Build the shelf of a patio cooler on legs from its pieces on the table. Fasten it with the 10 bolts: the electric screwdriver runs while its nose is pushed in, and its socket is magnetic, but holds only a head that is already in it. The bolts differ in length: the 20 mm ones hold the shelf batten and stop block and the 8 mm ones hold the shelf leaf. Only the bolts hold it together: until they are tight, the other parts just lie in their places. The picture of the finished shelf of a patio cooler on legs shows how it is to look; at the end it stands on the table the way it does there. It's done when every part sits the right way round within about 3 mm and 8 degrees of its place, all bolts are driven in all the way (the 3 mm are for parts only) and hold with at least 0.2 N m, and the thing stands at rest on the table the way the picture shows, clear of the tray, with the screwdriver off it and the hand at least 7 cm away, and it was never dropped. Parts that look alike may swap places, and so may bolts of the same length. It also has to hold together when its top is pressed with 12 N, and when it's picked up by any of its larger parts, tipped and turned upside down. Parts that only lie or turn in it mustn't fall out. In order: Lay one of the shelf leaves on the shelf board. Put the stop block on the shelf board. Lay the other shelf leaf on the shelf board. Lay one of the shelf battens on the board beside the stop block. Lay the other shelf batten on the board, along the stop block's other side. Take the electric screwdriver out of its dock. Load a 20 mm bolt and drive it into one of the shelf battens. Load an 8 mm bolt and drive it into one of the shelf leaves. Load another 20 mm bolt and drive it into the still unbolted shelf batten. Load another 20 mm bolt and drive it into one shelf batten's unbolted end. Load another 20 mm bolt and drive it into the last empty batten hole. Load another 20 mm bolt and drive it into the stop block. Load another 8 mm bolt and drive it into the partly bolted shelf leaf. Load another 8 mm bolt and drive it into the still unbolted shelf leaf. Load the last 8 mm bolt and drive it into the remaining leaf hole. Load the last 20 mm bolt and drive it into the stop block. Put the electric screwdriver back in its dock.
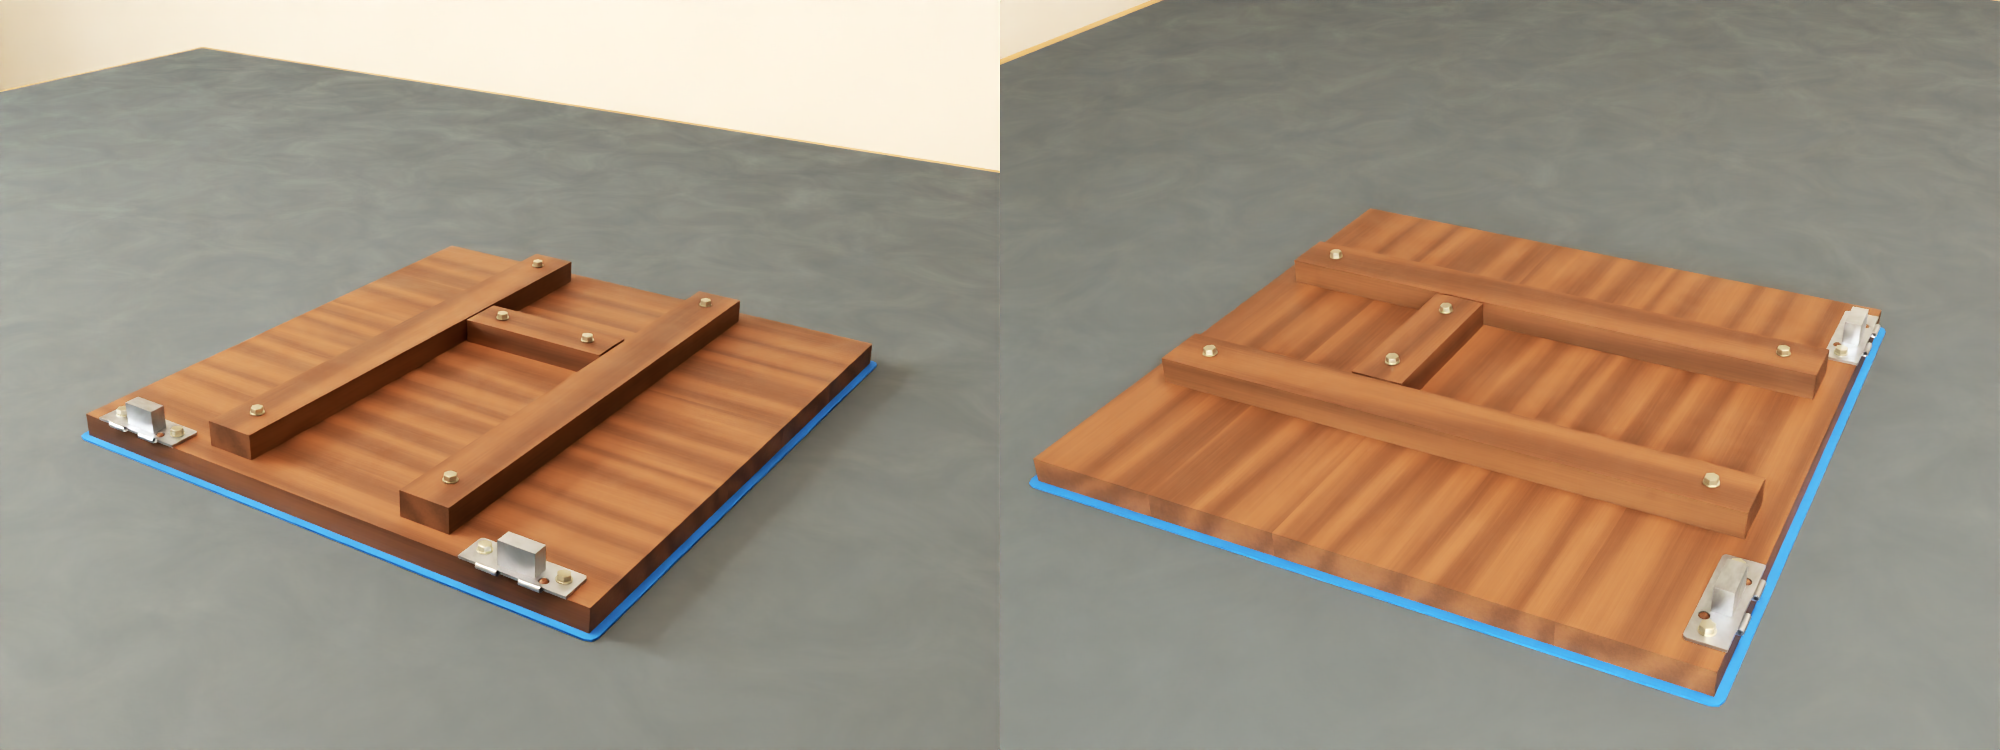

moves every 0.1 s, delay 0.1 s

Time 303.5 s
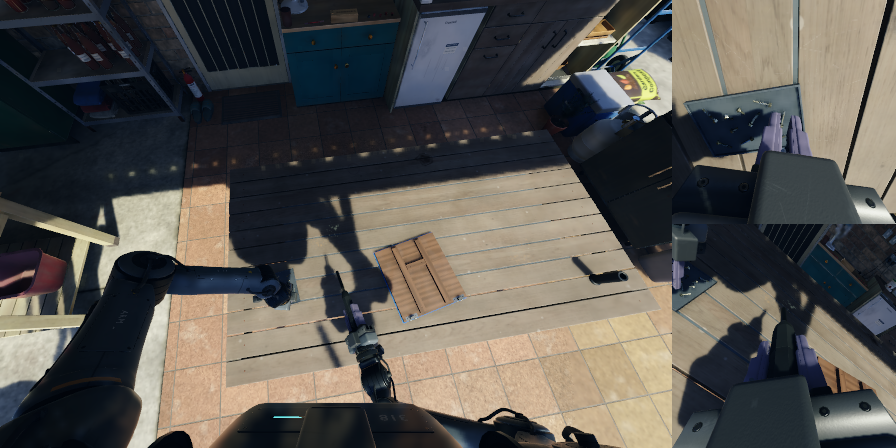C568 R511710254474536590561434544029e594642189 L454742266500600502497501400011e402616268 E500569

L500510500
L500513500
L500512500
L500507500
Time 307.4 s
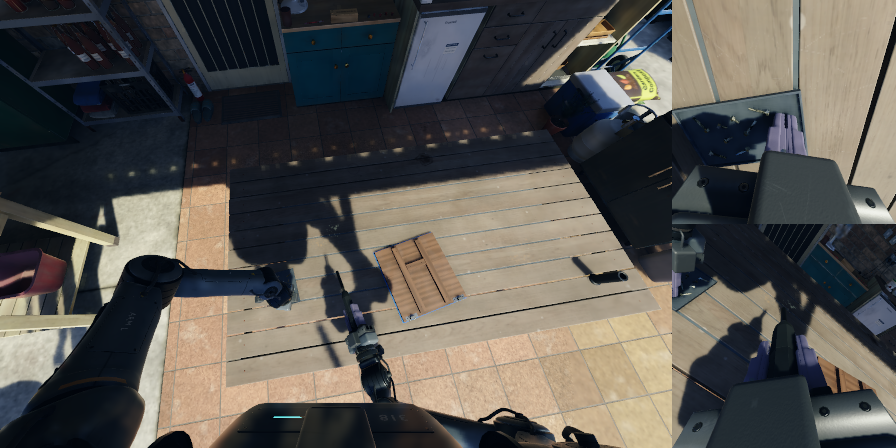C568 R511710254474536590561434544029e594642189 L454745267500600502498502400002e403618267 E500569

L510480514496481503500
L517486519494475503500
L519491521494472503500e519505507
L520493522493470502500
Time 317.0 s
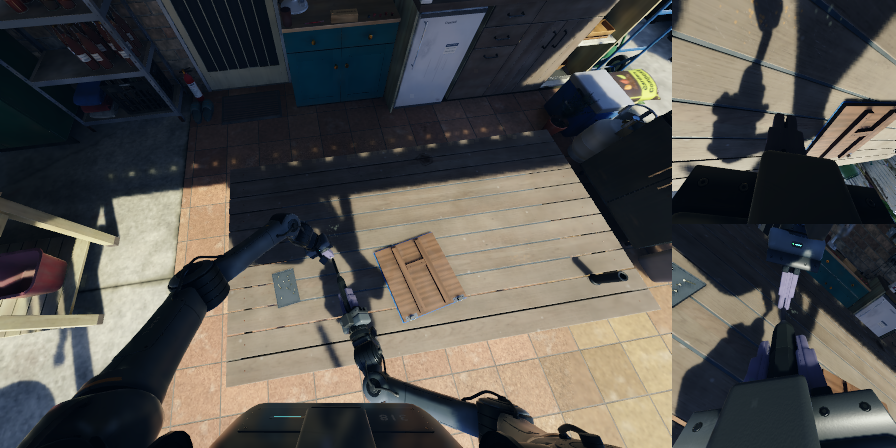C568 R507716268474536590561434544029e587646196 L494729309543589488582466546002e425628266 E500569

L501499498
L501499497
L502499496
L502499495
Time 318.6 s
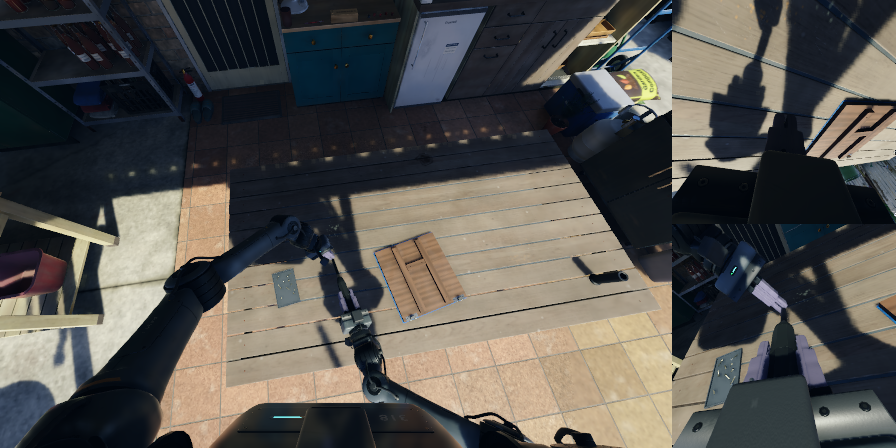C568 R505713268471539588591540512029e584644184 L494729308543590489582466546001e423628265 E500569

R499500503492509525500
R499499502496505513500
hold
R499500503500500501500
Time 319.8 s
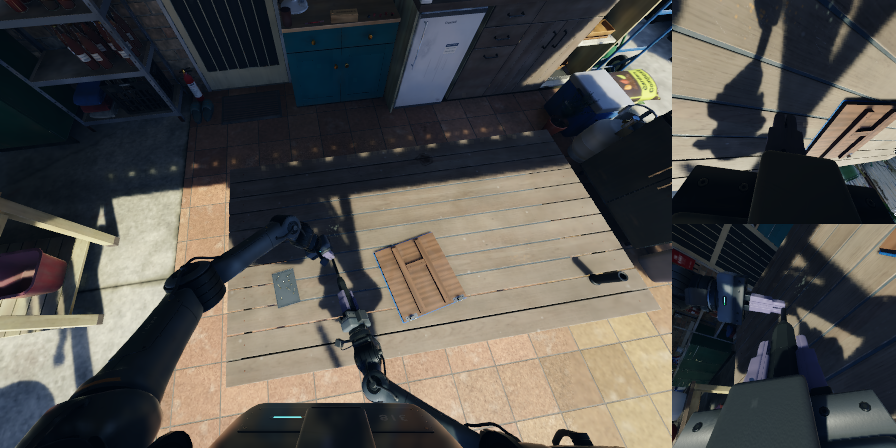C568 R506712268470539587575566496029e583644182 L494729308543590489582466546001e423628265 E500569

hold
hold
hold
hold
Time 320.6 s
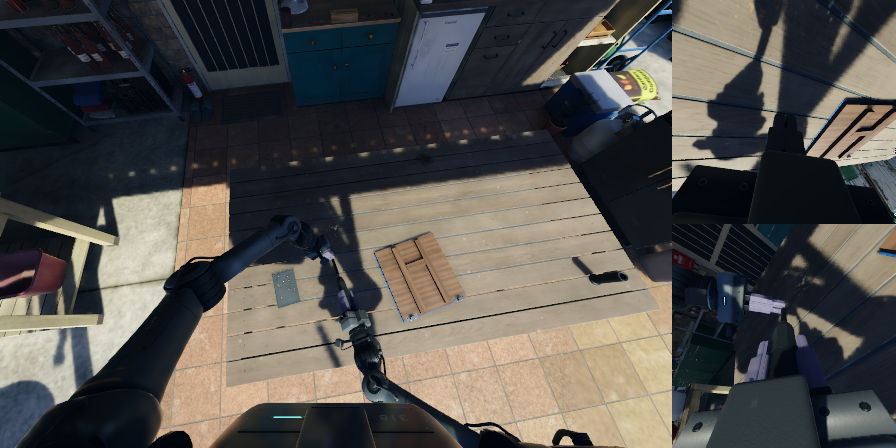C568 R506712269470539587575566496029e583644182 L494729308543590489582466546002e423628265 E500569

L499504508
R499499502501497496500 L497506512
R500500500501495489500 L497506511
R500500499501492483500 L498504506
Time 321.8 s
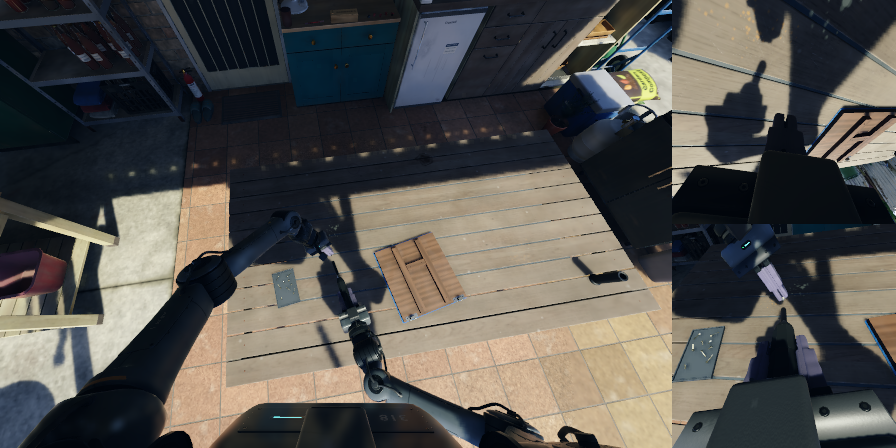C568 R506715268476549584593487535029e588645192 L493732312543589488582466546002e430627268 E500569

R500498500513487475500
R500498501514488477500
R499498502513489480500
R499498500511491484500
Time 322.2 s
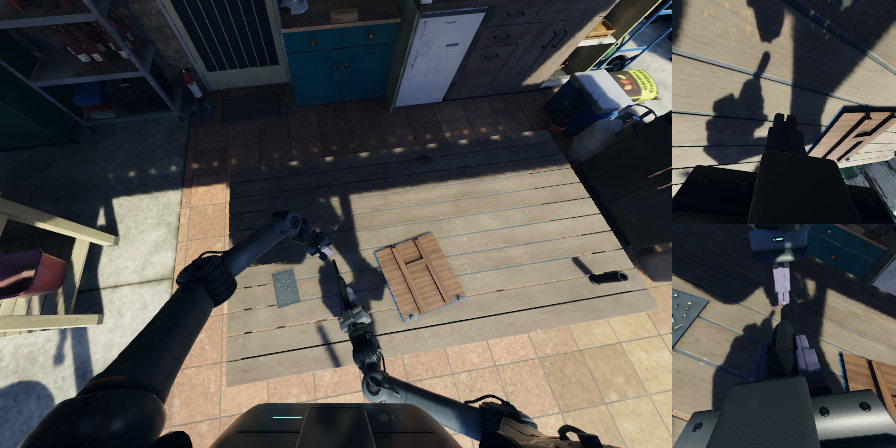C568 R506716269476541588573447544029e588646195 L493732312543589488582466546002e430627268 E500569

R499498500508494489500
R500499500504497495500
R500499500502499498500
hold
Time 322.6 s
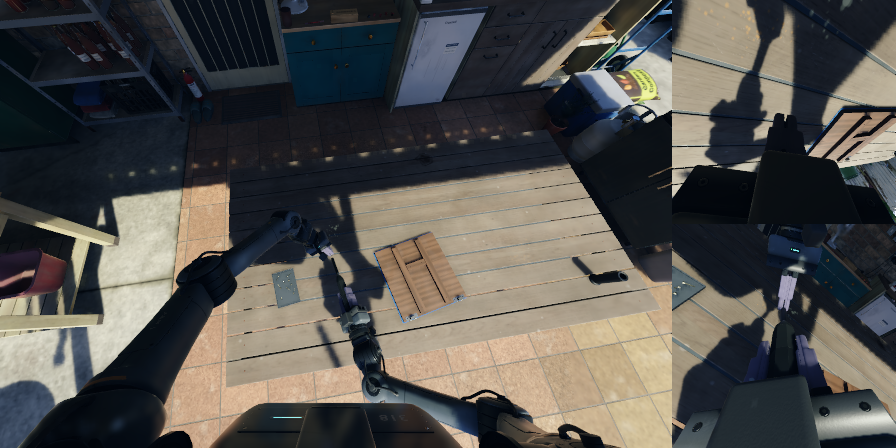C568 R506715269474536590561434544029e587646196 L493732312543589488582466546002e430627268 E500569

hold
hold
hold
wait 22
L500498498
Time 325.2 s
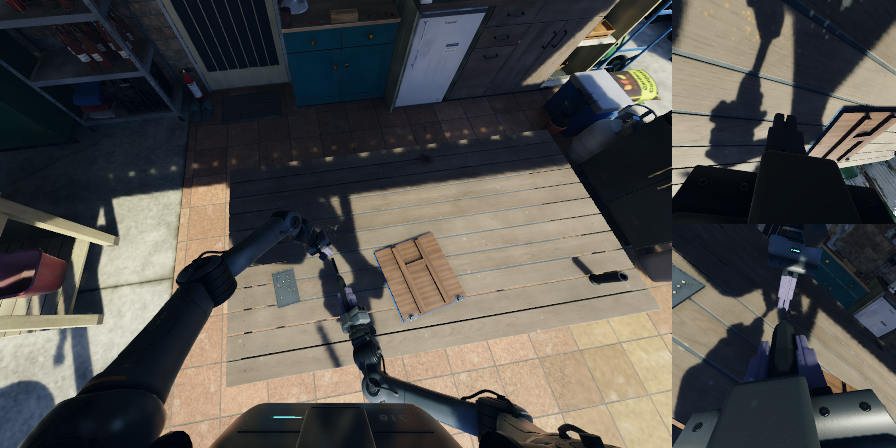C568 R506715269475536590560433544029e587646196 L493732312543589488582466546002e430627268 E500569

L501493495
L500492494
L500495495
L501497497
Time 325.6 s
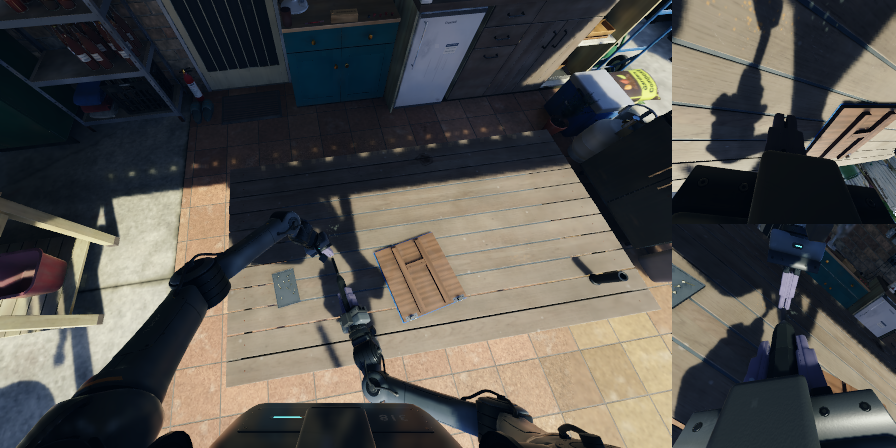C568 R506715269475536590560433544029e587646196 L493729310543589488582466546002e425627267 E500569

hold
hold
L500500499
hold
hold
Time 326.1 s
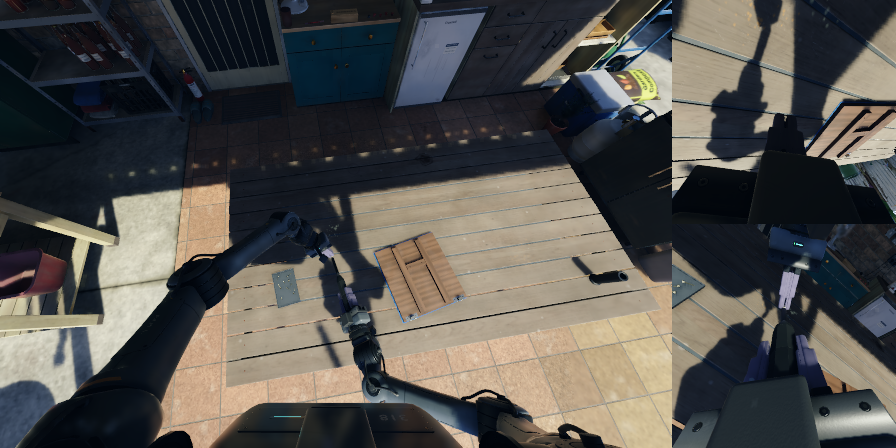C568 R506715269475536590560433544029e587646196 L493729310543589488582466546002e425628267 E500569

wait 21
L501500499
L501499497
L501499496
L501499496
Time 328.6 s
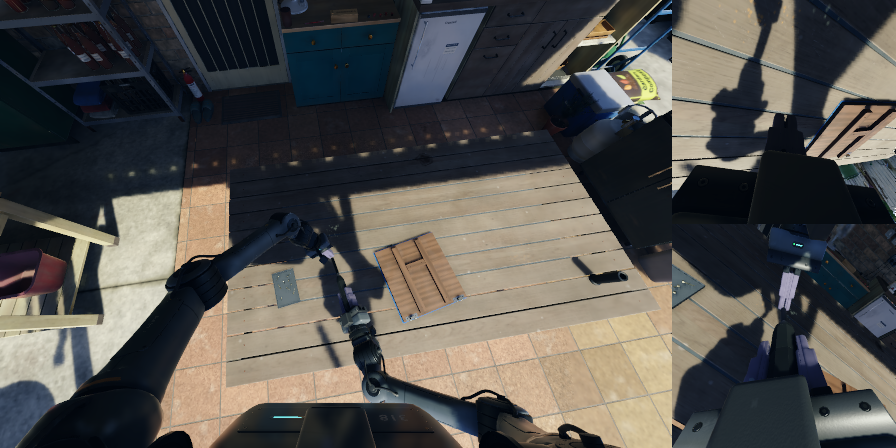C568 R506715268474535590561433543029e587646196 L494728309543590489582466546002e424628266 E500569

L502498496
hold
R499500502499501502500
R499501502496504511500
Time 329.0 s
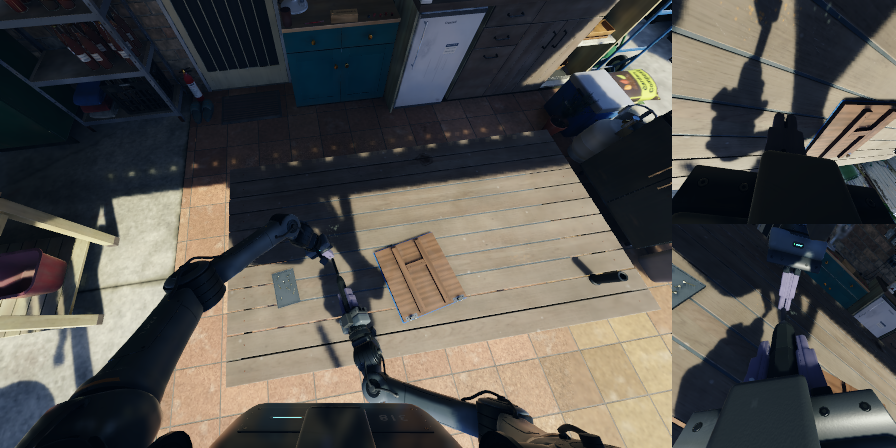C568 R506715268475535590562434543029e587646196 L494728308543590489582466546002e423628265 E500569

R499501502492509523500
R500500502489513533500e498499493
R500500503487515539500
R500500503486516542500
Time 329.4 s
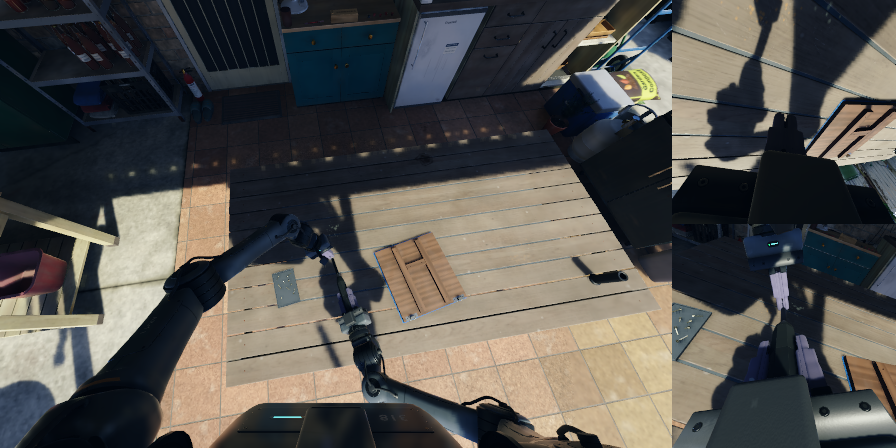C568 R506714268474537589590476537029e586646192 L494728308543590489582466546002e423628265 E500569

R499500502485517543500
R499500502485517543500
R500500502486517543500
R500500502488515537500e495499490
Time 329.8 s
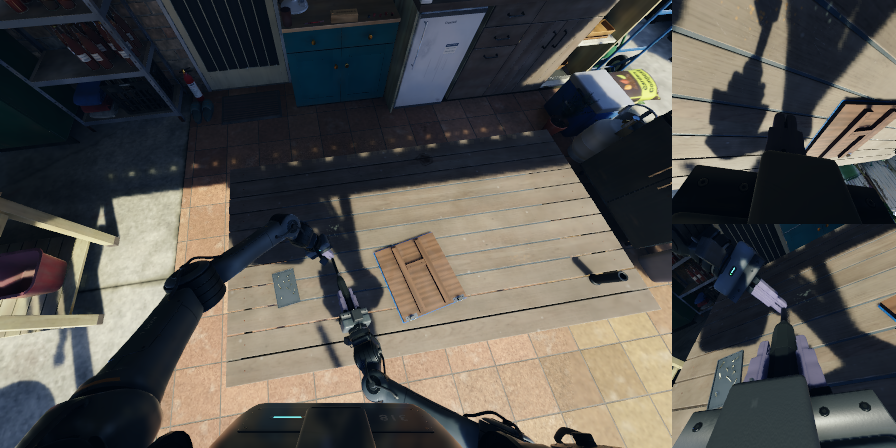C568 R505713269471538588590542511029e584645185 L494728308543590489582466546002e423628265 E500569

R499500502490512529500
R499499503494507517500
L501499498
R500500502
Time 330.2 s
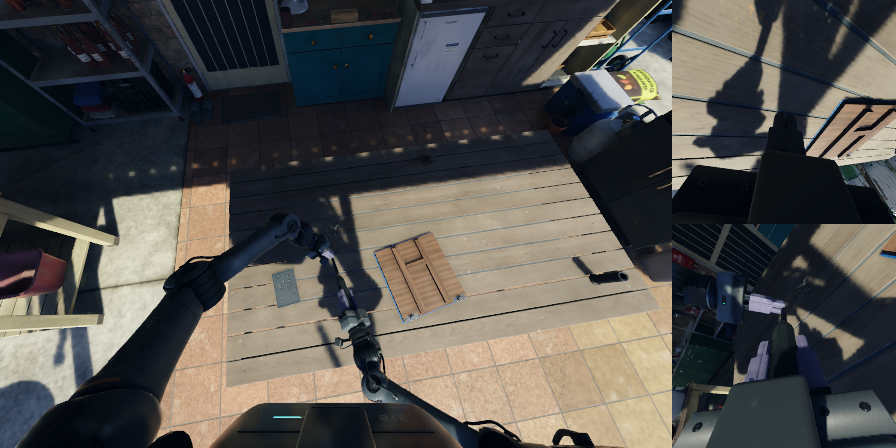C568 R505712269471539587575566496029e583644183 L494728308543590489582466546001e423628265 E500569

hold
hold
hold
hold
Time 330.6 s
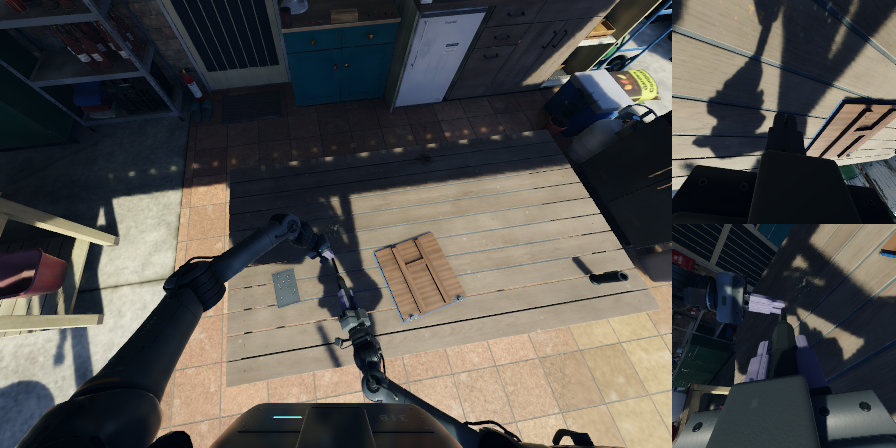C568 R505712269471539587575566496029e583644183 L494728308543590489582466546002e423628265 E500569

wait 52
L501500498500500500514
L501500498500500500508
L501500498499501499500
hold
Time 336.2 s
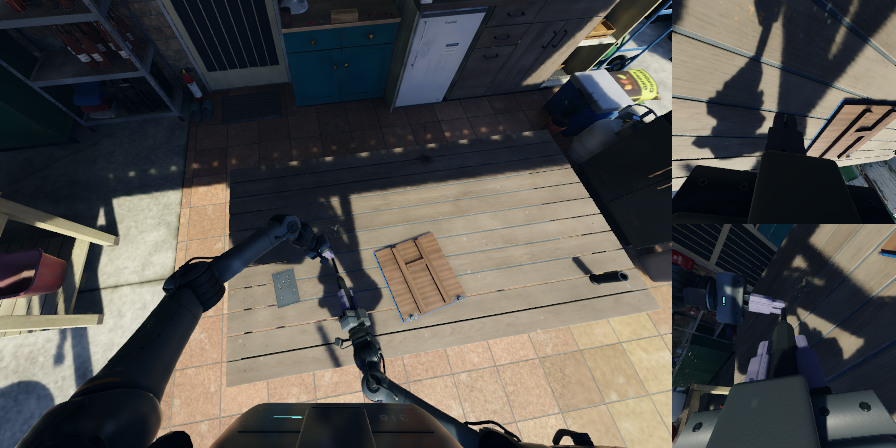C568 R505712269471539587575566496029e583644182 L494728308543590489582466546002e423628265 E500569

hold
hold
R501499499 L499499500
R504495492500499500500 L495492499500502501500
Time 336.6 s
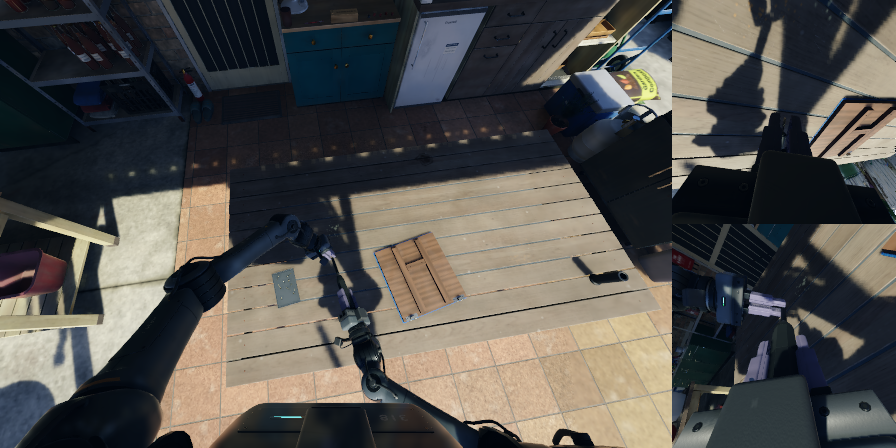C568 R505712270470539587575566496029e583644183 L494728308543589488582466545011e423628265 E500569

R507491486499496500500 L490485498500506501500
R512491494496489498500 L486481493501515502500
R514491508493480496500 L485482487501524503500
R517491516491474495500 L485483485502529504500e496482515
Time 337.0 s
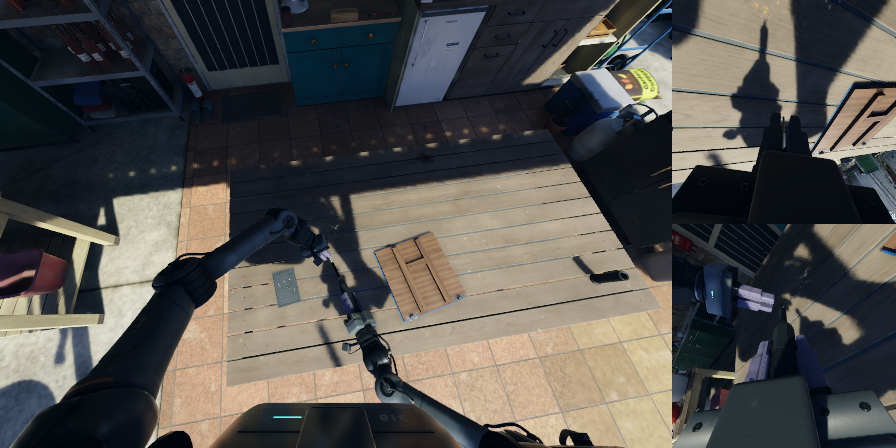C569 R510708267457546578577563505029e599639186 L489721305537591481591468526010e418624268 E500569

R517491516491472493500 L483484484502530504500
R516492515492473492500 L481486484502530504500
R516493514492474492500 L482488485503529503500
R517493514493474491500 L483490486503529503500
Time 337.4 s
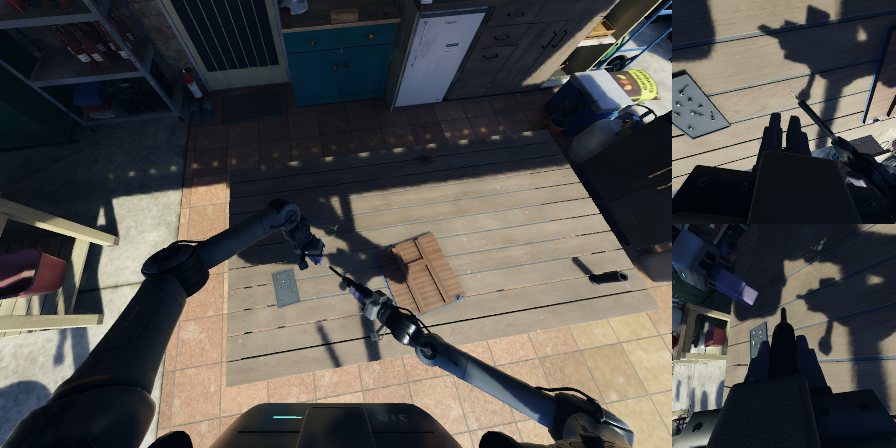C568 R517706273437561548577557529029e620628206 L482714298521594472595473482010e416618273 E500569

R518493514495474490500 L483492487503529503500
R518492515496474489500 L484493487503528502500e498488508
R519492515496474489500 L483494486504528501500e496483510
R520491516497473488500 L482496485504530501500
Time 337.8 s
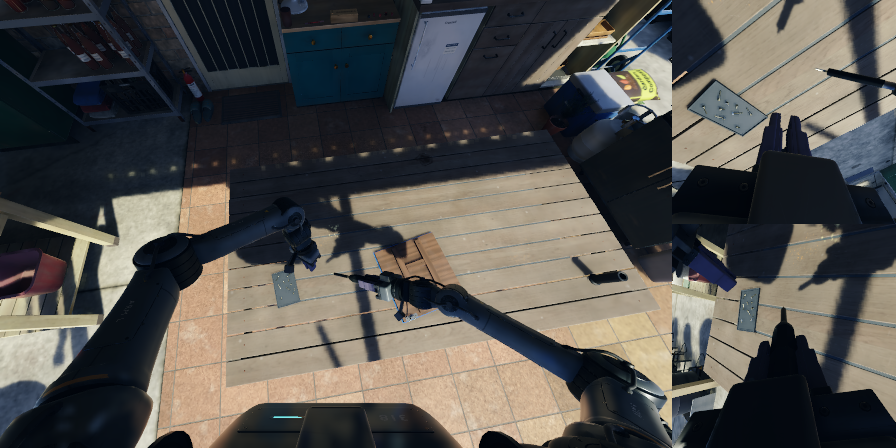C568 R525703278435574517569548555029e625620225 L475711292506596471578478442010e415612277 E500569

R522491517499473488500 L482499485504530501500e494488506
R524491517500472487500 L483501485504530500500e495485509
R524491517501472487500 L482502486504531500500
R524490520503472488500 L482503487504531499500
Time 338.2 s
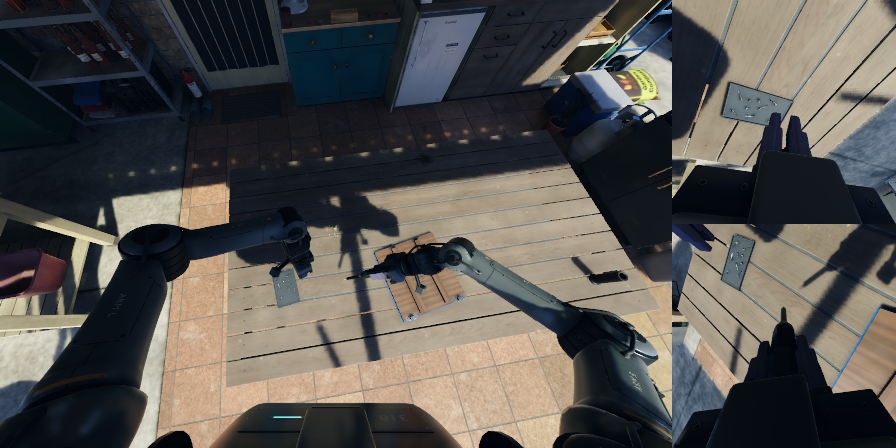C568 R536699285449586492549536580029e622616243 L468711285493597478543483411010e412606280 E500569

R524490520503472488500 L484505485504530498500
R523490520505472488500 L484508486504530498500e491494500
R523489521506472489500e486479536 L484510487504531498500e489498496
R524489521507472489500e489470536 L485511487504531497500
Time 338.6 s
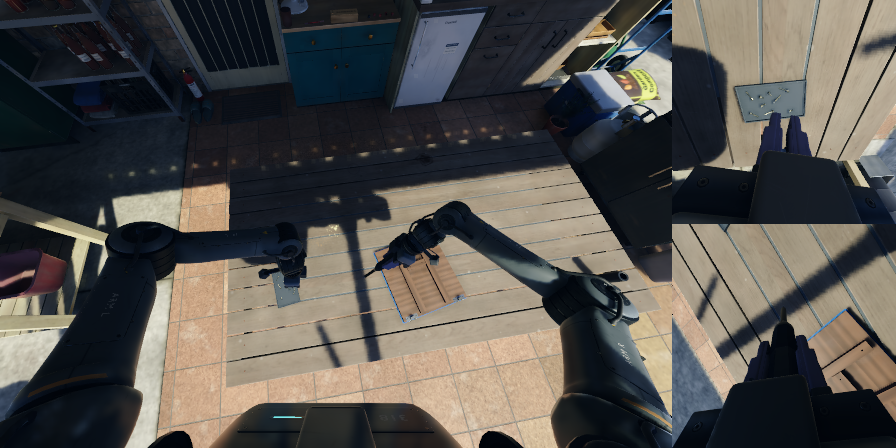C568 R547696293472594481516524596029e616609259 L462714278488599489497488401010e408605279 E500569

R524489523509472490500e492465533 L485514486503530496500
R524490524510472492500e494469525 L485516487502530496500
R524489524510472493500 L485518486502531496500
R524491523511472493500 L486520486502531496500
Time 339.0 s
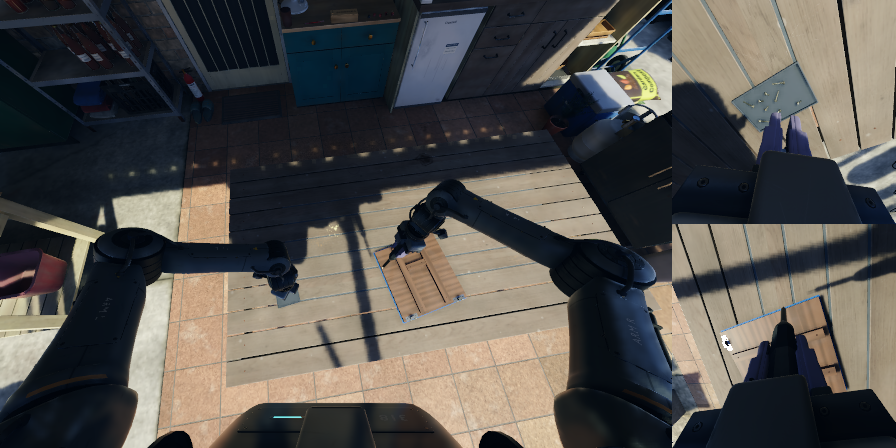C568 R559692303492599487476510597029e613596270 L455721271491600497451493413010e402605276 E500569

R522493522511473494500 L485521486501531495500e485505489
R519496520510476496500 L487523487501530495500e481510482
R515500517509480498500 L487525486501529495500e482513479
R509508510506487499500 L489526487500527496500e486514480
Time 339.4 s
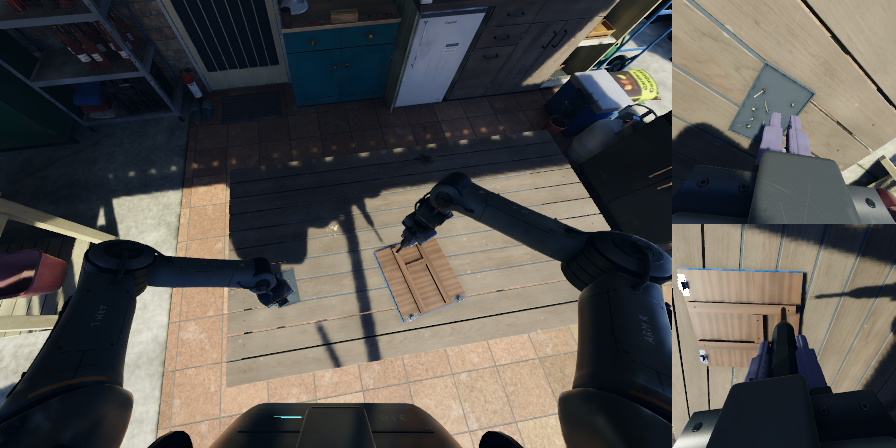C568 R568691312501600502443499582029e615592270 L449731264498600501418499443010e395609269 E500569

R504512505 L490527490500523497500e491515481
R501508501501499500500 L493524495500514498500
R500502500500499500500 L497518498500506498500
L500510500500502499500
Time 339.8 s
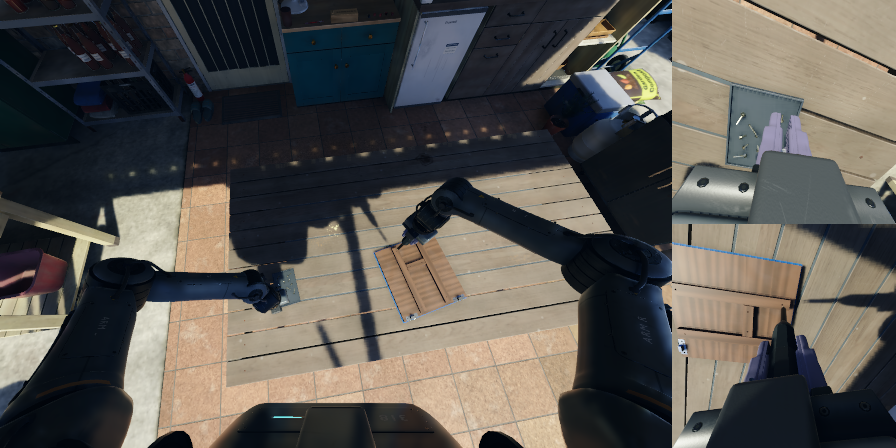C568 R569695313501600504438497579029e615594269 L445742261502600501407502464010e394614264 E500569

hold
hold
hold
hold
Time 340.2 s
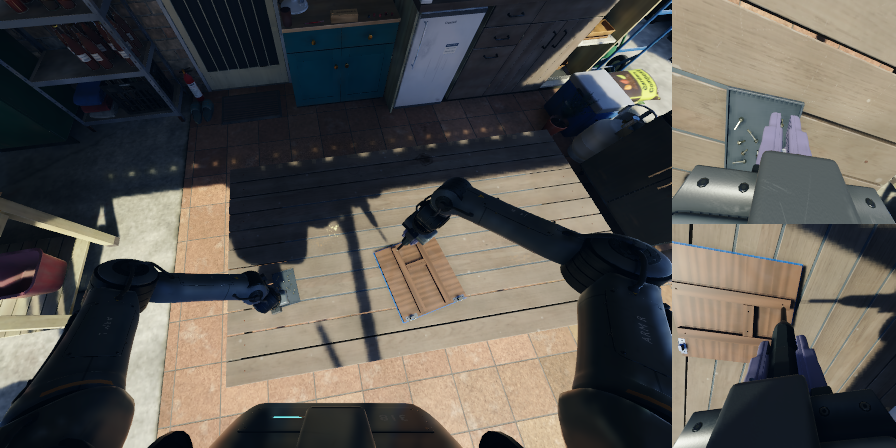C568 R569695313501600504438497579029e615594270 L445742261501600501407502464010e395615264 E500569

hold
hold
hold
hold
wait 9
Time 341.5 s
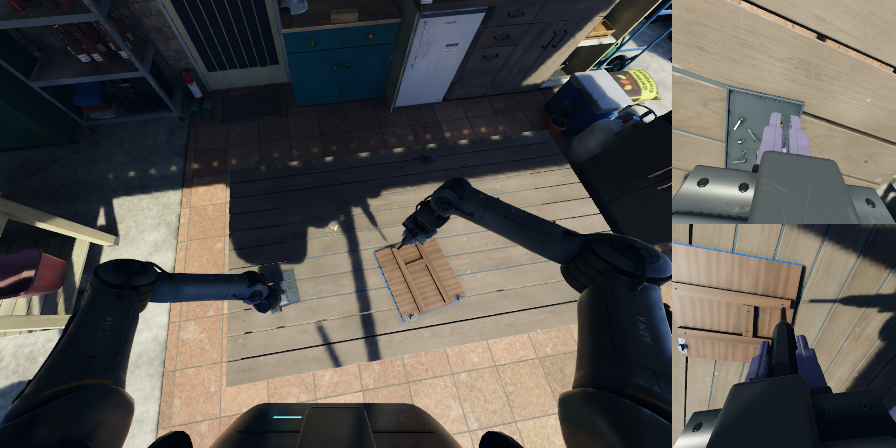C568 R569695313501600504438497579029e615594270 L445742261501600501407502464010e395615264 E500569

hold
hold
hold
hold
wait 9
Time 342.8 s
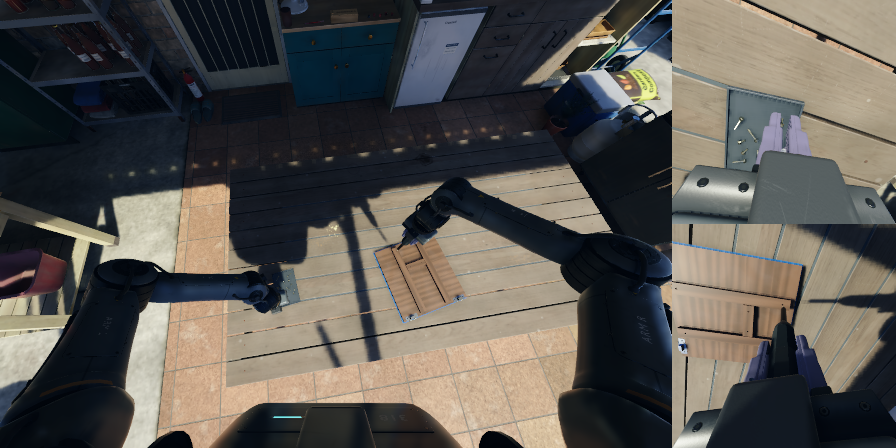C568 R569695313501600504438497579029e615594270 L445742261501600501407502464010e395615264 E500569

hold
hold
hold
hold
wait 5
